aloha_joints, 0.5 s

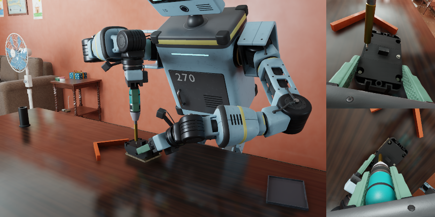R joints 121 13 -82 87 -88 97 119, 512 -8 182, -1 2 -100, -70 -71 0, 35. L joints 82 37 -70 93 -66 53 -69, 485 29 39, -13 -85 -50, -99 15 0, 74. Torso joints 368. Base. Camera 1237 604 414, -80 -55 -25, -57 82 -1
[1.432, 0.645, -1.219, 1.619, -1.150, 0.918, -1.196, 0.67, 2.110, 0.222, -1.440, 1.513, -1.542, 1.689, 2.074, 0.32, 0.368, 0.000, 0.000, 0.000]

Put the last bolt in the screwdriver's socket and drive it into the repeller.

[1.432, 0.645, -1.219, 1.619, -1.150, 0.917, -1.195, 0.58, 2.096, 0.225, -1.449, 1.519, -1.555, 1.676, 2.074, 0.00, 0.368, 0.000, 0.000, 0.000]
